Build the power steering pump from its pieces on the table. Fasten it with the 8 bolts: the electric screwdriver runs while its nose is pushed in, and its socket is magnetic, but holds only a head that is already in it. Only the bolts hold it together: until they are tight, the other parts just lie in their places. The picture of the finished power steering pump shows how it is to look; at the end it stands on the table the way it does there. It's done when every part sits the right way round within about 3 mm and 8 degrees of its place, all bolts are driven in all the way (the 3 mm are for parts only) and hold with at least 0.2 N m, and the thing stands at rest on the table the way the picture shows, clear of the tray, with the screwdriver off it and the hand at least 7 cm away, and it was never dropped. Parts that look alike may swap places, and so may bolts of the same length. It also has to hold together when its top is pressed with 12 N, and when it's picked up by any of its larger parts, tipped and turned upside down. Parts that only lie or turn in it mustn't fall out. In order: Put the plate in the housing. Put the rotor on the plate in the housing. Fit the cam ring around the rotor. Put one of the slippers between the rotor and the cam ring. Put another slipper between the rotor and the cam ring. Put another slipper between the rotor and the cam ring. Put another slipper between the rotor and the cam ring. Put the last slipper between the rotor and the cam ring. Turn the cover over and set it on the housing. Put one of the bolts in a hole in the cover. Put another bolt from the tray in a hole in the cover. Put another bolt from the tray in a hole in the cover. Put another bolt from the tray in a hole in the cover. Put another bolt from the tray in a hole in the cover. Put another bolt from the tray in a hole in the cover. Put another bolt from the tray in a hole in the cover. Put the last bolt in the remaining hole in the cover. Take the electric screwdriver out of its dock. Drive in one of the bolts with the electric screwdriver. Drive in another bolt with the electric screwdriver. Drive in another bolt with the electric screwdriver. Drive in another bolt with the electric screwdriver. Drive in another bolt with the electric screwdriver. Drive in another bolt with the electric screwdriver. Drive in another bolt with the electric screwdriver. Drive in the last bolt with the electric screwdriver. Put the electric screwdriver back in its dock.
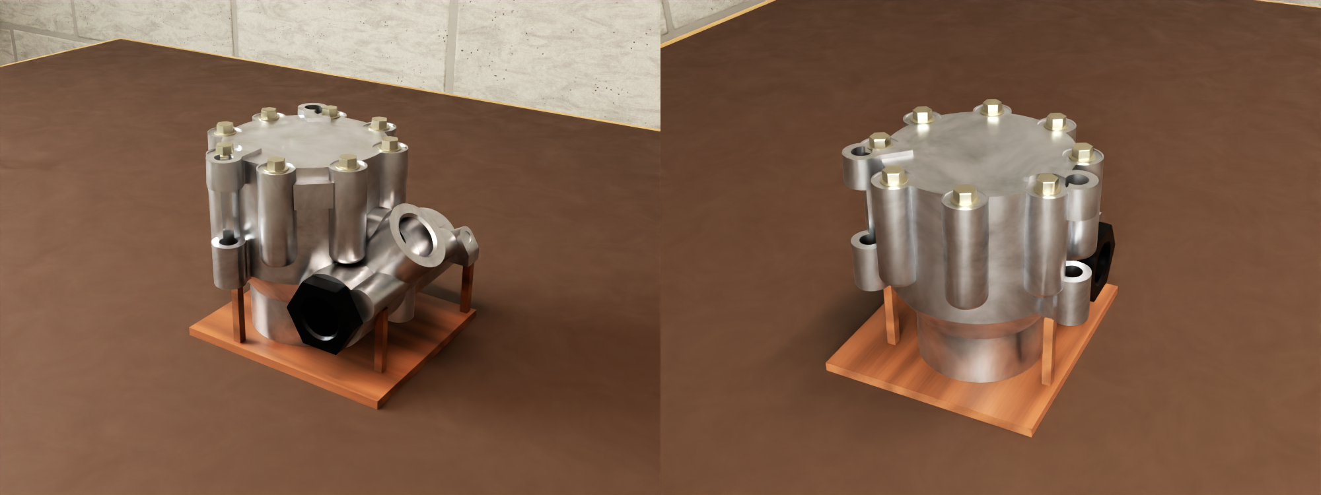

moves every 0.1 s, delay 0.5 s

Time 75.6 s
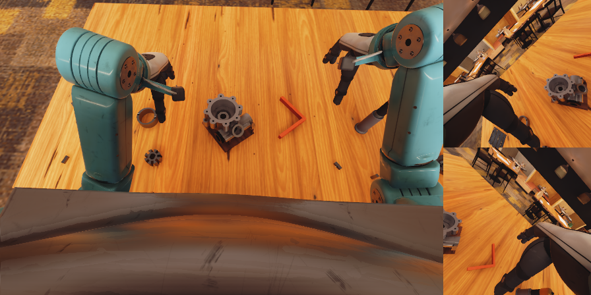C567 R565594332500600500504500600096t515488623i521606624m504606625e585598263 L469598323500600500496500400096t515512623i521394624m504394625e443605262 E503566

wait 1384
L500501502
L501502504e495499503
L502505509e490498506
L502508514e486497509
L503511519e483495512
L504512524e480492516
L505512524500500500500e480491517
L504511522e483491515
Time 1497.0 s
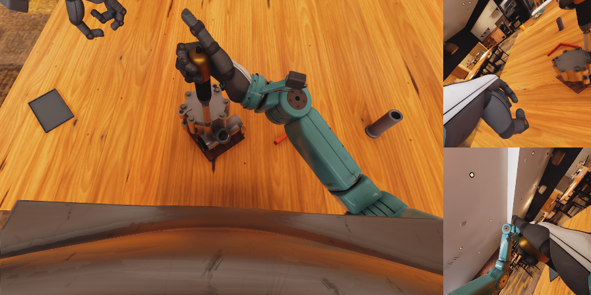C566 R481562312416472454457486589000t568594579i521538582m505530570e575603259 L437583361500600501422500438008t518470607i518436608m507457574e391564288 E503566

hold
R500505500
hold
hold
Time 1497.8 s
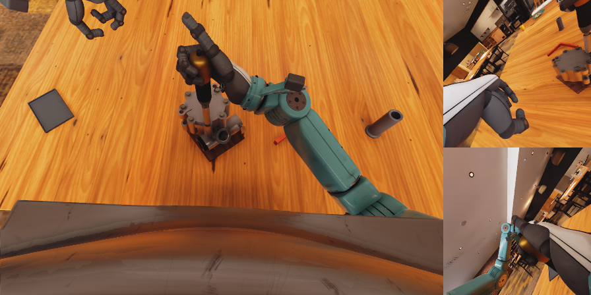C566 R484565313416472454456486589000t568594579i521538582m505530570e578605259 L440585361500600501422500437008t518470607i518436608m507457574e395566288 E503566

hold
R500504501
R500505501
hold
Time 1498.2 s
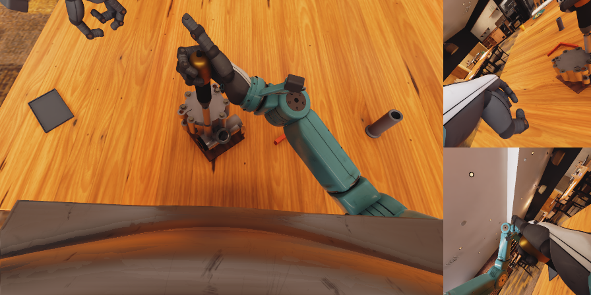C566 R484566313416472454456486589000t568594579i521538582m505530570e578605259 L440585361500600501422500437008t518470607i518436608m507457574e395566288 E503566

R500505500
R500505500
R501505500
hold
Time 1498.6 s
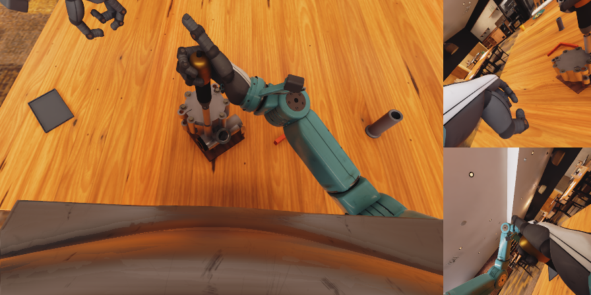C566 R484566313416472454456486589000t568594579i521538582m505530570e578605259 L440585361500600501422500437008t518470607i518436608m507457574e395566288 E503566

R500505501
hold
Ri500500492
hold
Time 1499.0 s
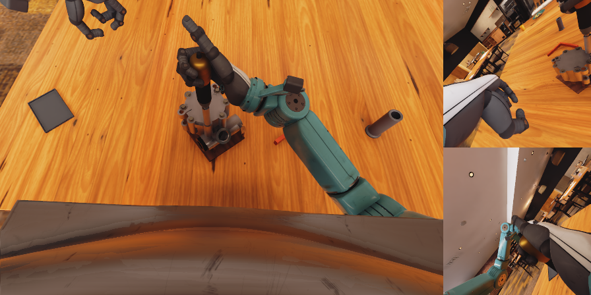C566 R484566313416472454456486589000t568594579i521538582m505530570e577605259 L440585361500600501422500437008t518470607i518436608m507457574e395566288 E503566

hold
hold
hold
hold
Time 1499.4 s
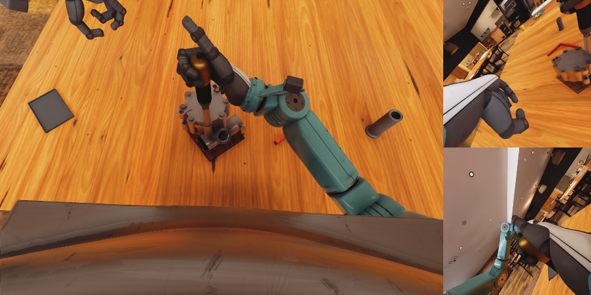C566 R484567313416472454456486589000t568594579i521538582m505530570e577605259 L440585361500600501422500437008t518470607i518436608m507457574e395566288 E503566

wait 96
E499499
E491491
E478478
E473473
hold
hold
hold
hold
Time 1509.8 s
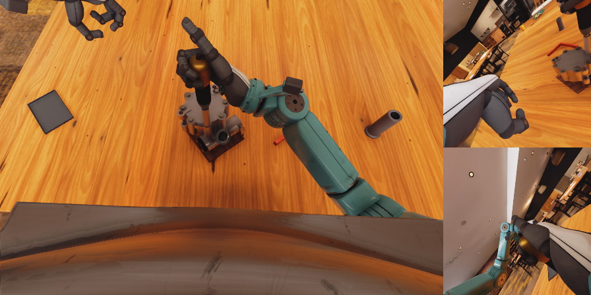C566 R484567313416472454456486589000t568594579i521538582m505530570e577605259 L440585361500600501422500437008t518470607i518436608m507457574e394566288 E502566

hold
hold
hold
hold
